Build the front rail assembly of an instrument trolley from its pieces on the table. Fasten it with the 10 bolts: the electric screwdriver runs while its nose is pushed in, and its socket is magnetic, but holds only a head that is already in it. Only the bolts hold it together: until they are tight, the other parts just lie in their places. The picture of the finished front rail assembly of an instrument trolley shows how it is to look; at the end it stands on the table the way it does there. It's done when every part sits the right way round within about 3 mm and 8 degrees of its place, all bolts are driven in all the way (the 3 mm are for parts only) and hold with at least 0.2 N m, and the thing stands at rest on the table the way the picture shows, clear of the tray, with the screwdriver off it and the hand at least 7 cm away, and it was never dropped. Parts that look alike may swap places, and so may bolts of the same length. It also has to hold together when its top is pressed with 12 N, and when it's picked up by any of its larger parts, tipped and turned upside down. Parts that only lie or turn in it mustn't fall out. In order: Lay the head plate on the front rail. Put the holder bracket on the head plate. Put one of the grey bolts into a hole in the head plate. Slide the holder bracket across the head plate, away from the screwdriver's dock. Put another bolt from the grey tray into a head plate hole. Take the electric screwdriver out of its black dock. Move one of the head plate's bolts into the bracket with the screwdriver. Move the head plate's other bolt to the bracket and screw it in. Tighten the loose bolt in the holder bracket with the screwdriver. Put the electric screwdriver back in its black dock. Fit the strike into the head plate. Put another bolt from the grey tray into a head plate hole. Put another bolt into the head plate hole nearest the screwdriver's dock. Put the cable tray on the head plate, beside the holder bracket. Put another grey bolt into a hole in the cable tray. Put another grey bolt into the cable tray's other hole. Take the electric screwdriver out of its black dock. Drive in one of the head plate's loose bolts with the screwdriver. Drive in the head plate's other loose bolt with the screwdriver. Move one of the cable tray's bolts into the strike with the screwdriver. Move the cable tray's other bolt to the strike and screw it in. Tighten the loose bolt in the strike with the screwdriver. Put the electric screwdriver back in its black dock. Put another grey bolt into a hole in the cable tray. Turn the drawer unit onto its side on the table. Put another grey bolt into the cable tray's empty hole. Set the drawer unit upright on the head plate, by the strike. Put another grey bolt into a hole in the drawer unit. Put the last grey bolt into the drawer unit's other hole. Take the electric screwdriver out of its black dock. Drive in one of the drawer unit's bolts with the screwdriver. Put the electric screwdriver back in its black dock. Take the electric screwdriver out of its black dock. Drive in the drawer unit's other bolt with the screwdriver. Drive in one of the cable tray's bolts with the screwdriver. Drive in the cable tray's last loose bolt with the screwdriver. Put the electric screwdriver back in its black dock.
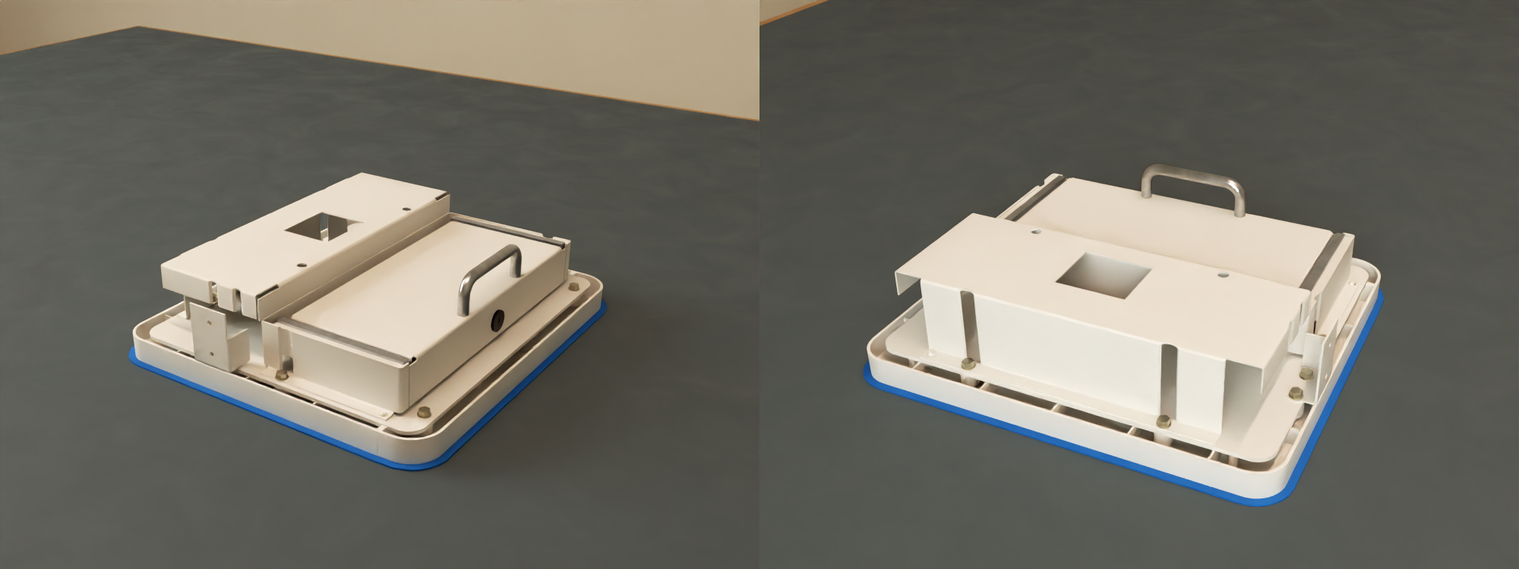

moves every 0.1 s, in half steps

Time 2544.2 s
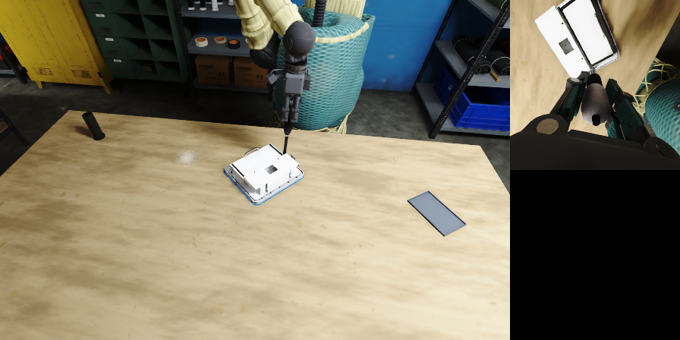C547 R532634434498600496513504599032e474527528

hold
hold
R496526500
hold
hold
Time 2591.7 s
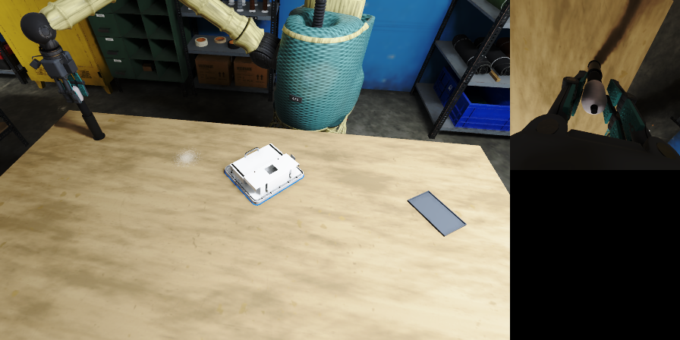C547 R339638468501600502513498599033e414564561

R502500500500500500490
R502500500500500500490
R502500500500500500490
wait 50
R502496498
R502482496e500500500
R504462496
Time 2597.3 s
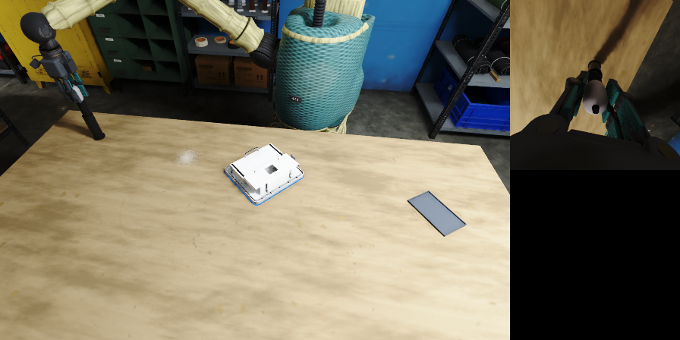C547 R339637468501600502513498599033e414564562

R504436498
R502418498
R502408496e517480489
R502404498
R500406500
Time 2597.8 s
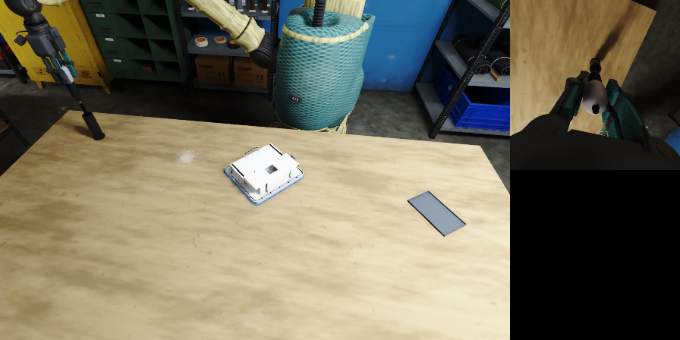C547 R339616468501600501513498599033e418559559

R510416496500502504500e518480491
R543450482500508510500
R574482469497514516500
R592496460497516518500
R600498459497518516500e554448511
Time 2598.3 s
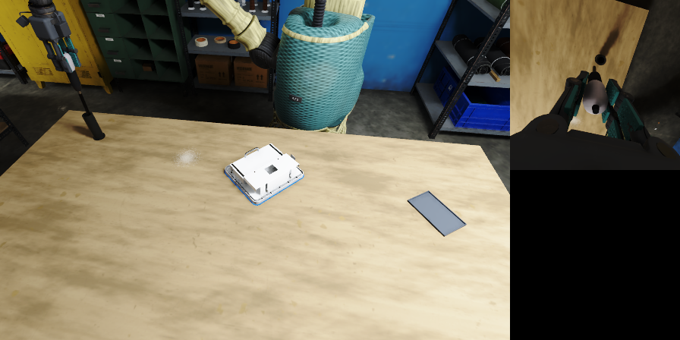C547 R353606462491600500522502598033e428548561

R598502461499518514500
R594506462499516514500e558454493
R594502460499514514500
R594496462499514512500e559458479
R596500464502512510500
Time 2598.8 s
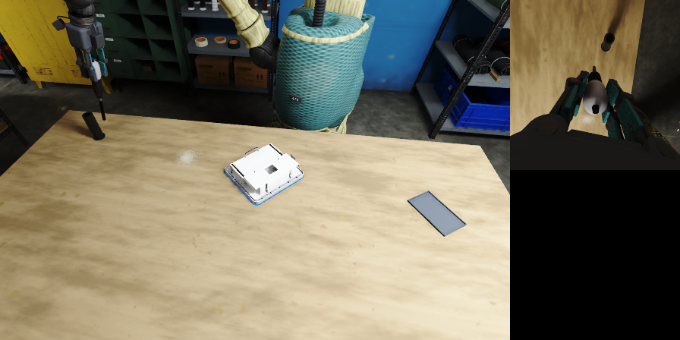C547 R379607452477597502536507593033e444535558

R595504470502510506500e557466475
R597506471502508504500
R597504473502506504500e553474476
R599502471502504502500
R601502471502504500500e547480476
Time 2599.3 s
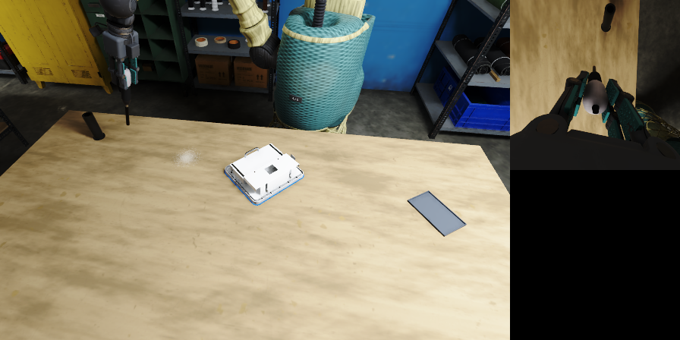C547 R405609444472596506542507590033e460527552

R601504473502502498500
R599506475502500496500e539486480
R597506479502498494500
R597506483502496492500e529490489
R603506485500496492500
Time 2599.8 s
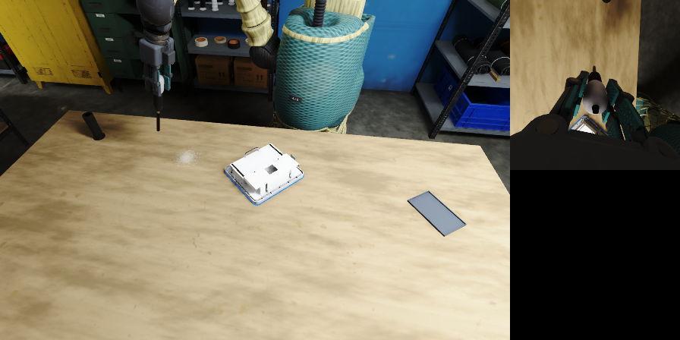C547 R432611438476597508542503591033e471523547

R605504487500494492500e526492495
R605504487500492492500
R603504487500492490500e518494495
R601502489500492490500
R602502493500492490500e518494499
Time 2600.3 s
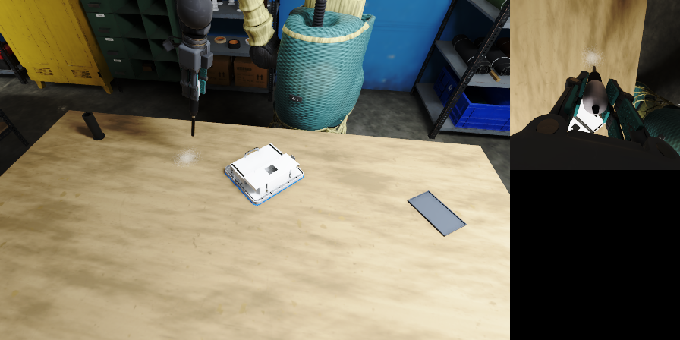C547 R460613434482598507536500593033e479521545

R606504495498490490500
R606506495498490490500e520496497
R606506497498490490500e506500496
R604504499498490492500e466510496
R600504503498490492500e432522491
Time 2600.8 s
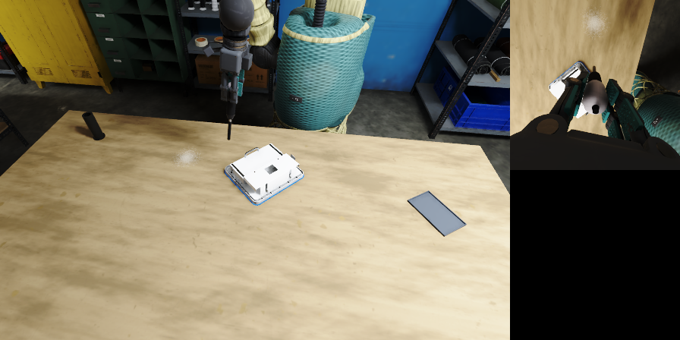C547 R489615434489599505528499596033e480520545

R600506503496488492500e421532480
R600506501496488492500e433532473
R602508501496490492500e473518473
R602510503496490492500e484514467
R598512505496490494500e488514465
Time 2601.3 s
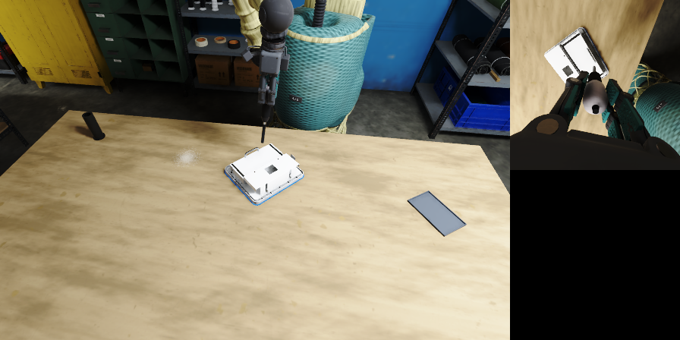C547 R517618435494600501518500598033e469526538

R582522504498490494500
R564530503498492494500
R536528500
R512524499e497506486
R500512498
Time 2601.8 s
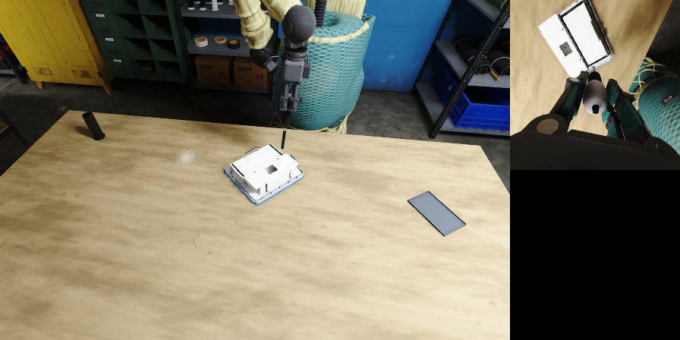C547 R530626436497600499513501599033e471527531

R498502500
hold
hold
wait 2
R502498500
hold
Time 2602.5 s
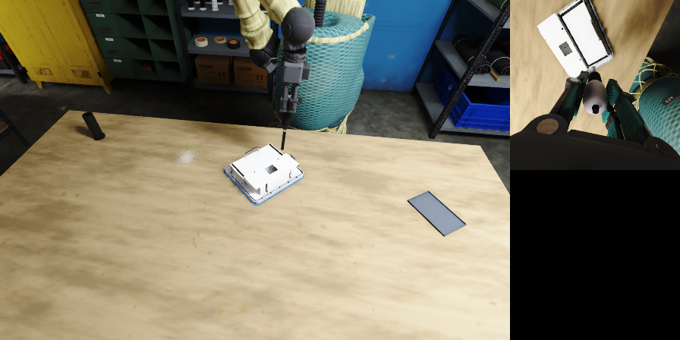C547 R530626435497600499513501599033e471527531

hold
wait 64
R500504500
R500512500502500498500
R500516502
R500516504502500498500
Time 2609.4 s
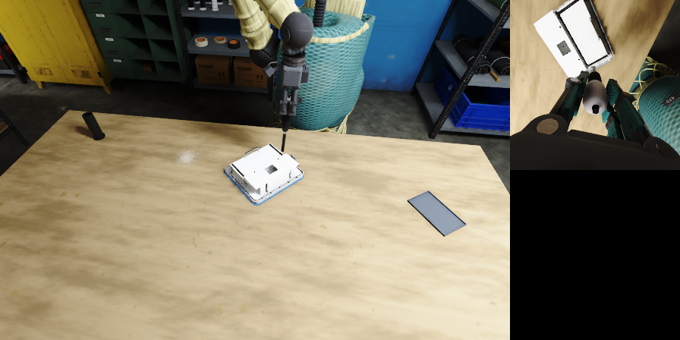C547 R530629436498600500513500599033e470528530

R502510504
hold
hold
R500498500
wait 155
R502502496
R504506490
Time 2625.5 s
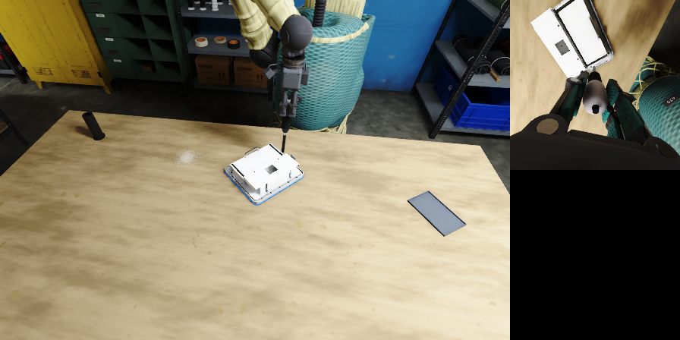C547 R530631436499600501513499599033e470528529

R505510486
R505512488
R502510492
hold
R500502500
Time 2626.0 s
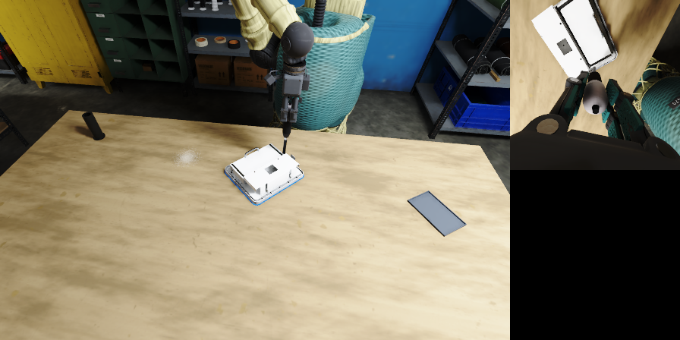C547 R531634433499600501513499599033e472529526

hold
R502500500
R504500500
R502504500
R500506500e494504494
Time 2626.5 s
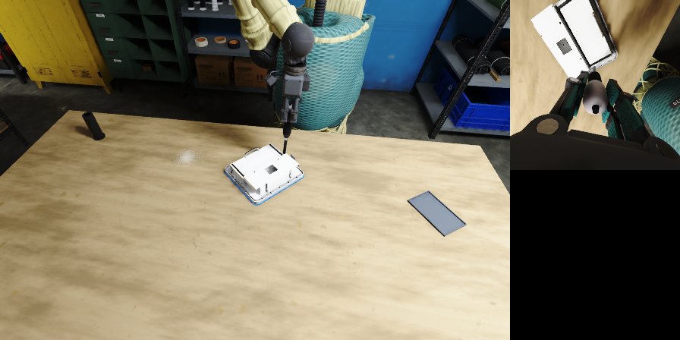C547 R531634433499600501513499599033e472529525

R500510500
R500512500
R502510500
hold
hold
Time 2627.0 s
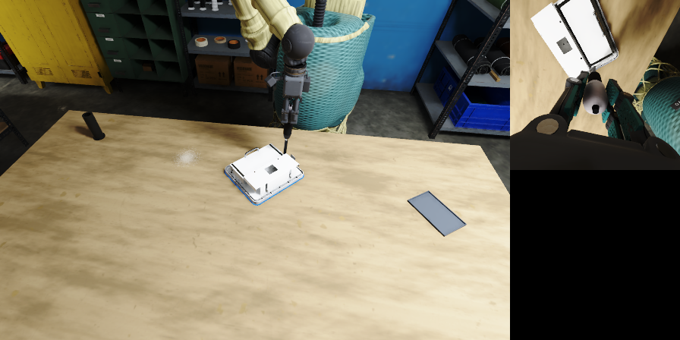C547 R532635433499600500513500599033e472529525

R498510502
hold
hold
R498504502
hold
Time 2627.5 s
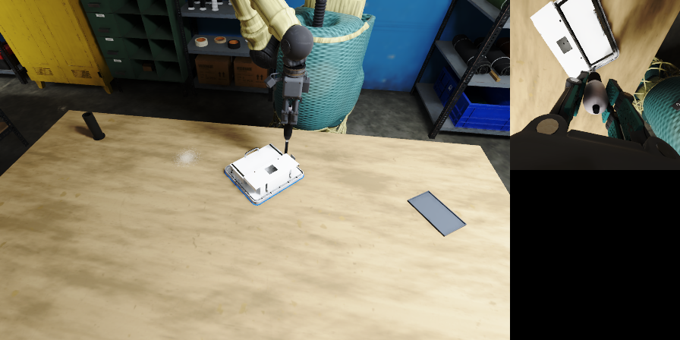C547 R532636433500600500513500599033e471529525

hold
hold
hold
R496506502
hold
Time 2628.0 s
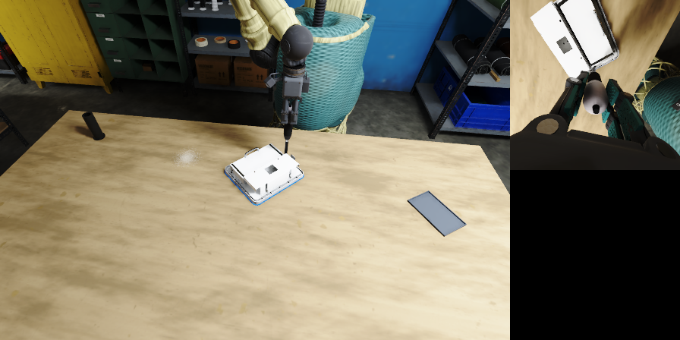C547 R532636433500600499513500599033e471529525

hold
hold
R500506500
hold
hold
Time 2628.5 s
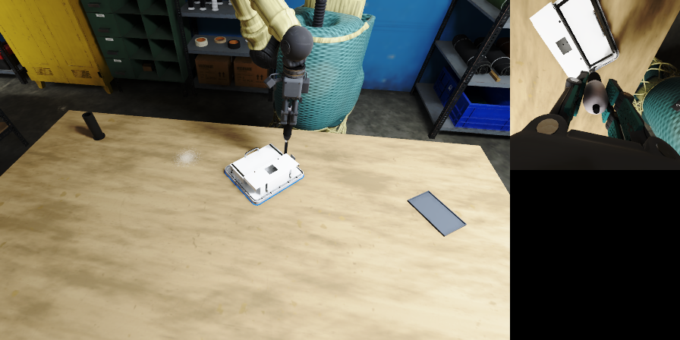C547 R531636433499600500513500599033e471529525

hold
hold
hold
R498506502
hold
hold
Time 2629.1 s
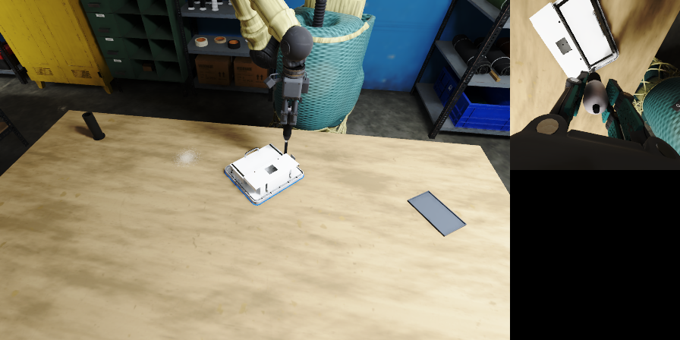C547 R531636433499600500513500599033e471529525

R500504502
hold
hold
hold
hold
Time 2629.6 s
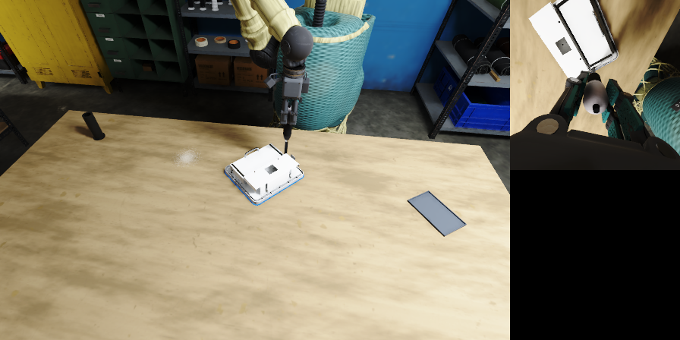C547 R531636433499600500513500599033e471529525

hold
hold
hold
hold
hold
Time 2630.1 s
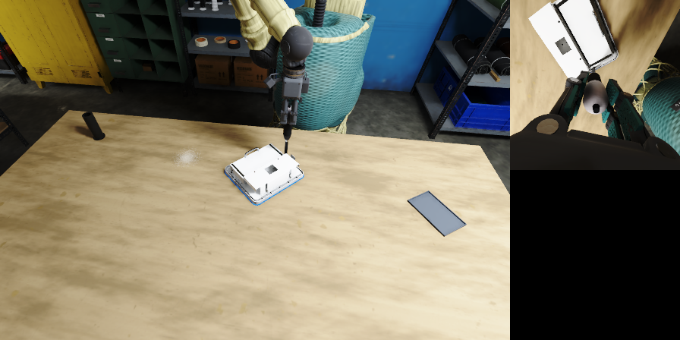C547 R531636433499600500513500599033e471529525

hold
hold
hold
hold
hold
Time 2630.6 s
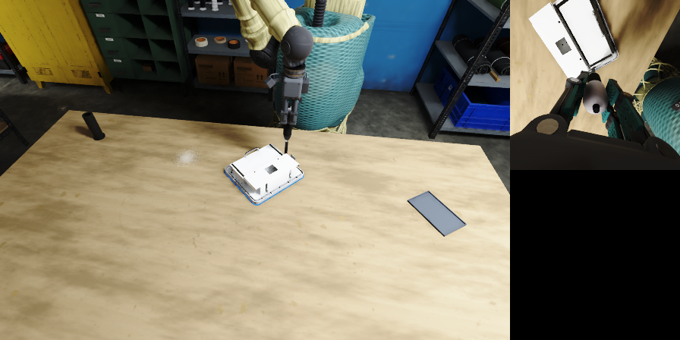C547 R531636433499600500513500599033e472529525

R500502500
R502498500
R502496500
hold
R500502500
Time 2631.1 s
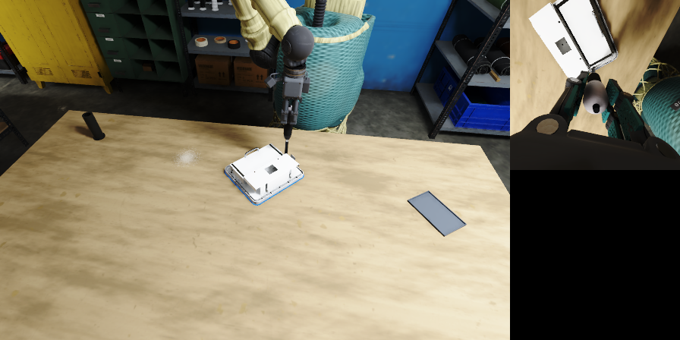C547 R531636433499600501513499599033e472529525

R500506500
R500508500
R500508500
R500508502
hold
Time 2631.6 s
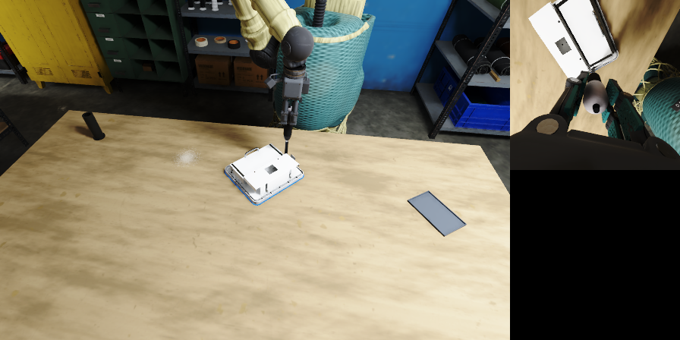C547 R531637433499600500513500599033e472529525

hold
hold
hold
hold
hold
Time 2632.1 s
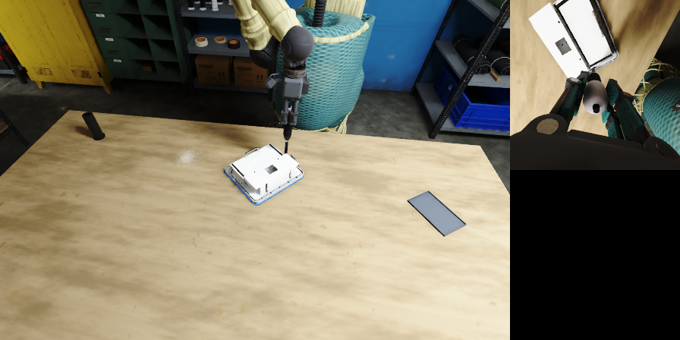C547 R531637433499600500513500599033e472529525

hold
hold
hold
hold
hold
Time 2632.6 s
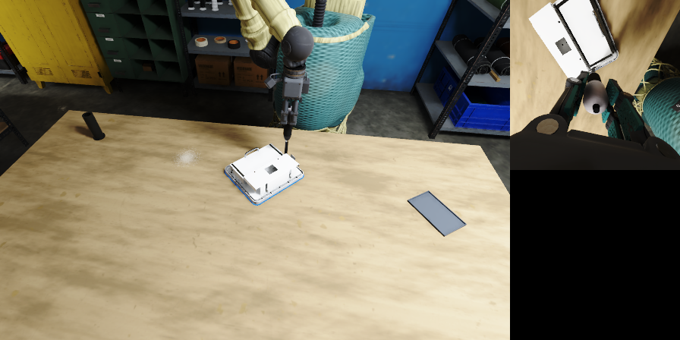C547 R531637433499600500513501599033e472529525

hold
hold
hold
R500506500
hold
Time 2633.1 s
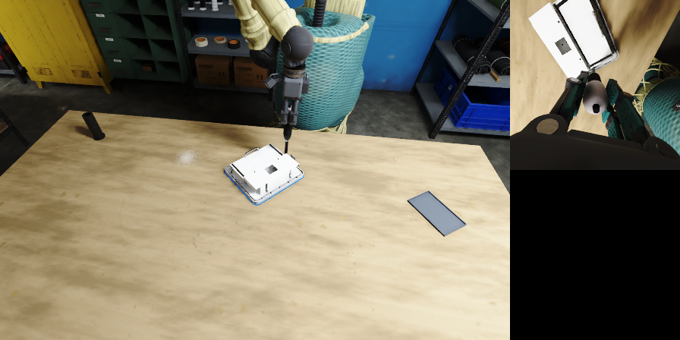C547 R531637433499600500513500599033e472529525

hold
R500502500
R500496500
R500494500
hold
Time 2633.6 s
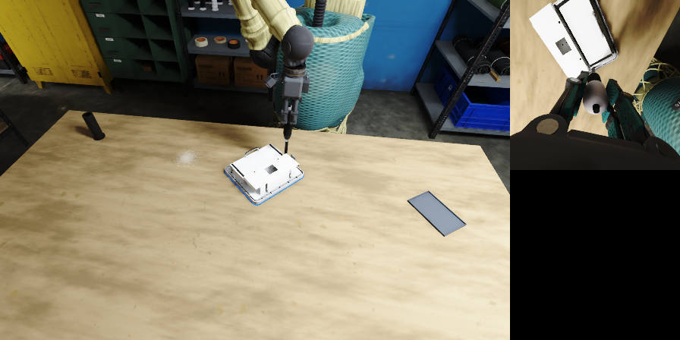C547 R531636433499600501513499599033e472529525

R500500500
R500506500e494506496
R500510500
R498512500
R500510500
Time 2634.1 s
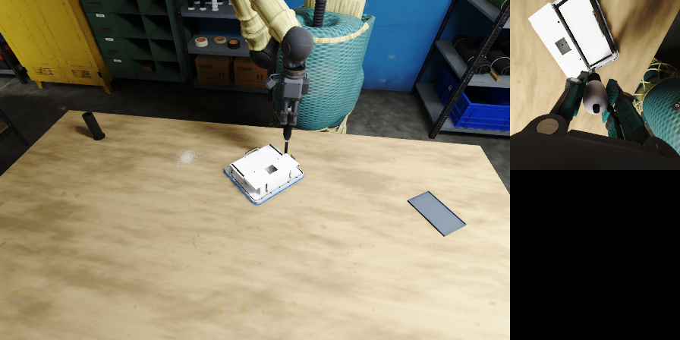C547 R531637433499600500513500599033e472530524

hold
hold
hold
hold
hold
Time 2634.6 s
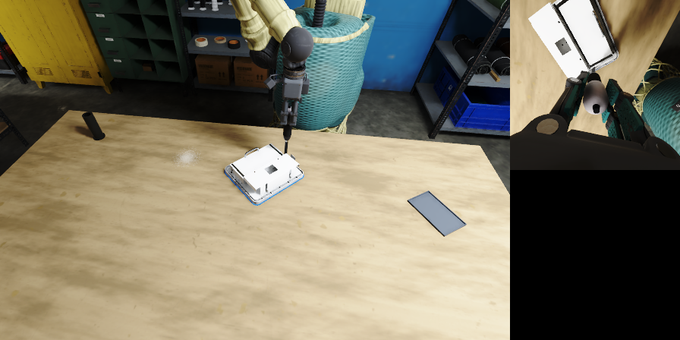C547 R531637433499600500513500599033e472529524

hold
hold
hold
hold
hold
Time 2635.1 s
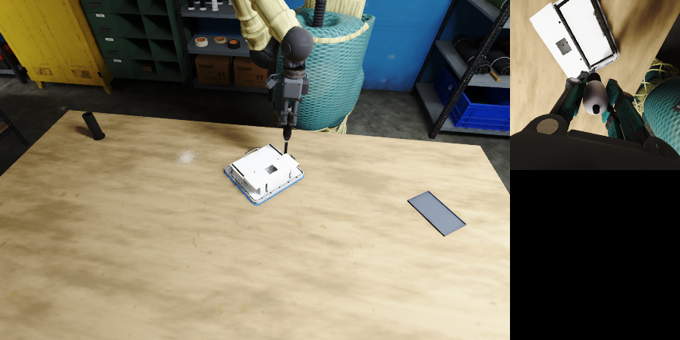C547 R531637433499600500513501599033e472529525

hold
hold
hold
hold
hold
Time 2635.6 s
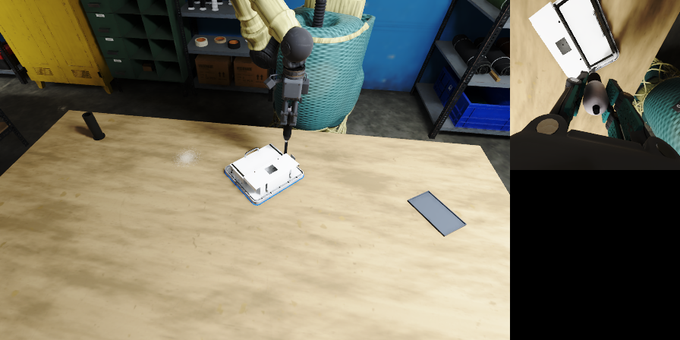C547 R531637433499600500513500599033e471529525

hold
hold
hold
R500504500
R500500500
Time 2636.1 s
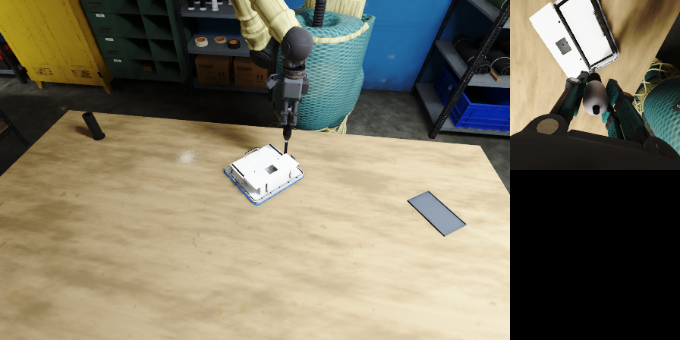C547 R531637433499600500513501599033e471529525

R500500502502500500500
R500500500
R502498500500500500500
R502498498
hold
